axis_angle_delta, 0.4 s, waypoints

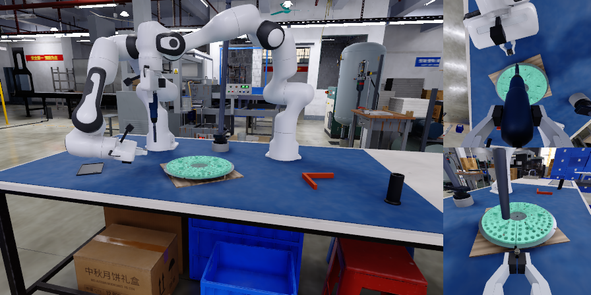R 493 -209 103, -46 87 -17, 88 47 0, 2. L 458 -177 317, 0 0 -100, -97 -25 0, 36. Camera 1406 326 380, -95 -21 -24, -22 97 1

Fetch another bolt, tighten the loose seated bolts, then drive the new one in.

right position: 0.0 0.0 0.0; rotation: 0.00 0.06 1.00 0.6; gripper: 0.0
left position: 2.6 -2.2 0.2; rotation: 0.93 -0.33 0.17 0.5; gripper: 2.7
